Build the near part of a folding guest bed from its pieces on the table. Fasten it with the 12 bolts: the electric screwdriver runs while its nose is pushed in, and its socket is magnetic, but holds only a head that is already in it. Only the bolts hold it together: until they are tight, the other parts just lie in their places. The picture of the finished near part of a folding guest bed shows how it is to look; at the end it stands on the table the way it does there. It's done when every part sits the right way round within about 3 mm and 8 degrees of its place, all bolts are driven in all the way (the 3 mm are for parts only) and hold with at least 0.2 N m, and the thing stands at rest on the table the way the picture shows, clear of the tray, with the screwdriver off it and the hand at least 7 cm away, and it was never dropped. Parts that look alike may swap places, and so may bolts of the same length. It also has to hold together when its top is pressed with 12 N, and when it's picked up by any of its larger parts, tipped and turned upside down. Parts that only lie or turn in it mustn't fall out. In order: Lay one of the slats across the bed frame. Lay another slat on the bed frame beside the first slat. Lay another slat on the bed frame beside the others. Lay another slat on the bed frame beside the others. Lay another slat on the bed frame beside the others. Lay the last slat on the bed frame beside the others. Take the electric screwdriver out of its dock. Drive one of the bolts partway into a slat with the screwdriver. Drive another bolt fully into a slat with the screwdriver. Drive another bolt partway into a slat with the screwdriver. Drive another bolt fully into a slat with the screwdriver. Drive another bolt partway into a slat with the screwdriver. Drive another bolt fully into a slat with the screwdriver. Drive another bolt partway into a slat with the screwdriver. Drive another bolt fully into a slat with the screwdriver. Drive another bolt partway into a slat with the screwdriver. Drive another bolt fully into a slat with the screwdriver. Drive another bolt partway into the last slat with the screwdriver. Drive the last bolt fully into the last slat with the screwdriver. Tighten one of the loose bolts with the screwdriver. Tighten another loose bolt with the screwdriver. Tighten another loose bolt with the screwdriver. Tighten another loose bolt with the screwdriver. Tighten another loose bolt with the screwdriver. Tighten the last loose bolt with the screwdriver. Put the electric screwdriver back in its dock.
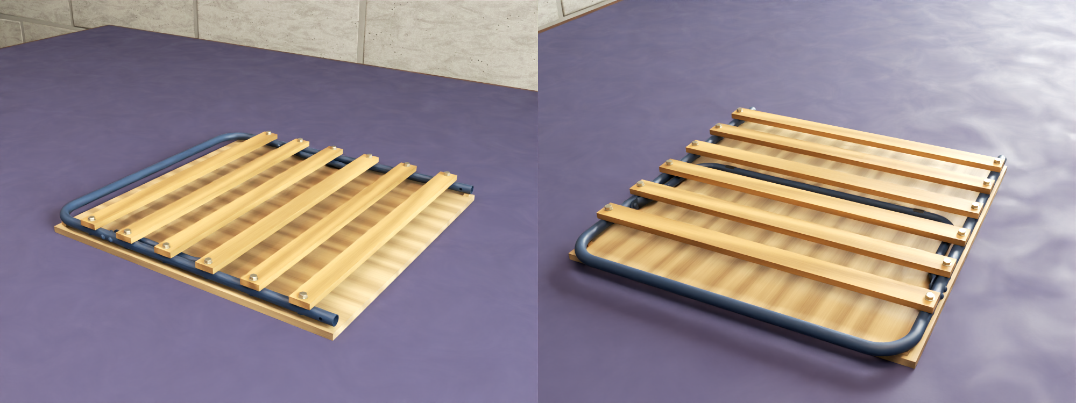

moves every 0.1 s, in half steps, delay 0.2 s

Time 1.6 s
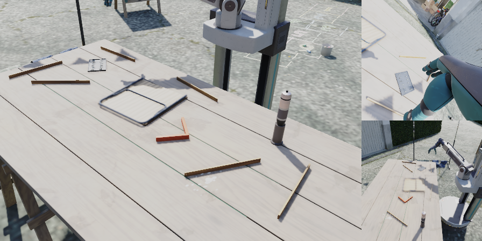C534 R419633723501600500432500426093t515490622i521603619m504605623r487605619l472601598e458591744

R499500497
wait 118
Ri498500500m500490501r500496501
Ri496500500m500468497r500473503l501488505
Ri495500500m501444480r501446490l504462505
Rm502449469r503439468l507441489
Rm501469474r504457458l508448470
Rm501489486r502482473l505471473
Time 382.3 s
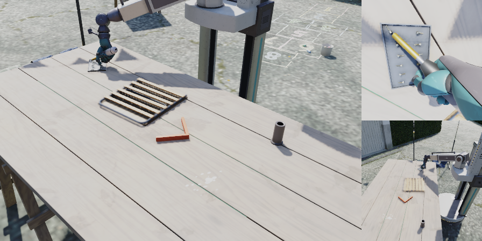C534 R395704686469554422549580535000t536565602i519531575m505529575r492525573l479529574e423646717

hold
R500500500
R500502500r500502481
R500502500
R500502500
R498502499t498504498
R498502499
R501502498
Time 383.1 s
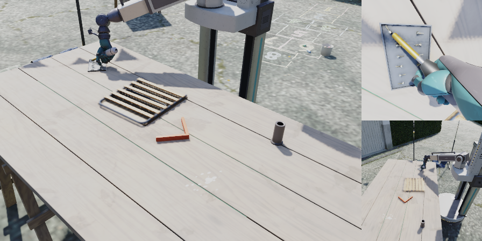C534 R395705686469554422549580535000t536565602i519531575m505529575r492525573l479529574e423646717

R501502498
R500498500
hold
Rm500502484r499502481
hold
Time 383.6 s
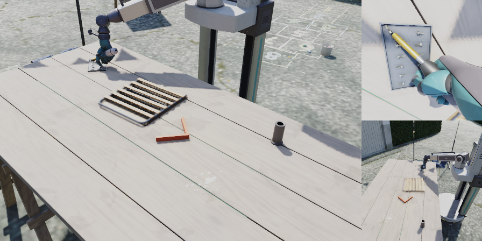C534 R395705686469554422549580536000t536565602i519531575m505529575r492525573l479529574e423647717

hold
Rl504499473
Rr500502481
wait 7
Rt497505498r501502481
hold
hold
hold
Ri500501482
Rr500502481l503499474
Rt498505496
hold
hold
hold
Rm501502484
Ri501501482
Rt498504498
hold
hold
R498494499r499502481
R496490501
hold
R497496503
Rr500502481
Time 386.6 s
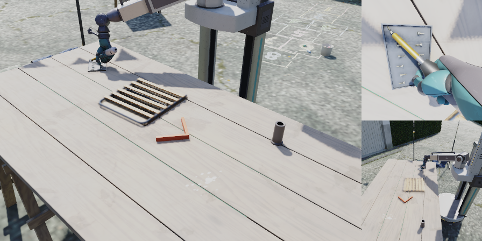C534 R394704686469554422549580535000t536566601i519531575m506529574r491525573l479529574e423646717

R497500501m500502484
R497502501
R497504501
hold
R498502499
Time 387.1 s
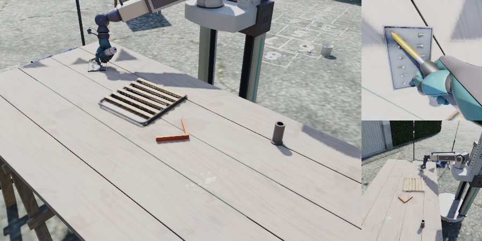C534 R394704687469554422549580535000t536566601i519531575m506529574r492525573l479529574e422646718

hold
R497500501l504499473
R497500503r501502481
R495500502
R495498502499500497500
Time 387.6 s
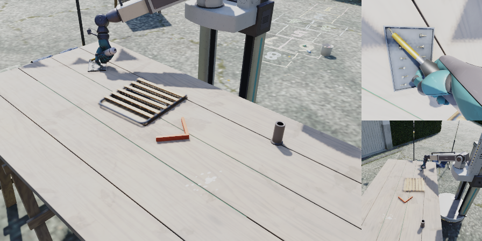C534 R393705687469554422549580535000t536565601i519531575m506529574r492525573l479529574e422647718

hold
hold
hold
Rr500502481
hold
hold
